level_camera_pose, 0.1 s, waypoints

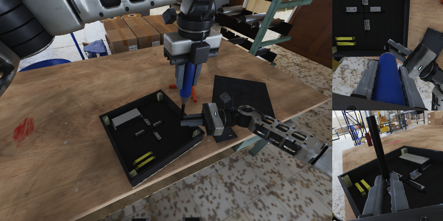R 63 393 302, -99 10 -1, -1 0 100, 10. L 54 226 303, 0 100 0, 94 0 35, 31. Base. Head -1 48. Camera 1273, 0 75 67, 100 0 0
R516598325401510499499500600010 L514557326500600500594500535031 B500500500 E500500

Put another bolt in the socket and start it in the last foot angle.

R516599325401510499499500600009 L513556326500600500594500535000 E496500
